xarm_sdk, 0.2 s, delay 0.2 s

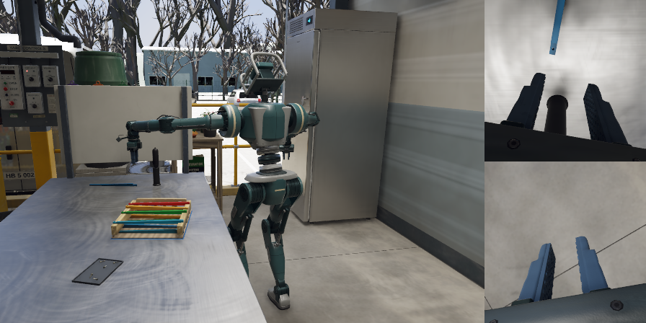R 559 -508 801, 35 -24 -90, -54 -84 1, 24. L 417 658 910, 0 -1 -100, 89 -46 0, 42. Base. Camera -1705 984 1387, 88 -43 -22, -44 -90 1
right.set_servo_cartesian([559.4, -508.0, 800.8, 179.2, -25.5, -32.7])
right.set_gripper_position(184)
left.set_servo_cartesian([417.3, 657.7, 909.7, 180.0, 0.4, 62.4])
left.set_gripper_position(327)
base.move(0.0, 0.0, 0.0)

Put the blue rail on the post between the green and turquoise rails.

right.set_servo_cartesian([558.7, -508.6, 768.9, 179.2, -25.5, -32.7])
left.set_servo_cartesian([417.1, 657.5, 877.5, 180.0, 0.4, 62.4])
base.move(-0.1, 0.0, 0.0)
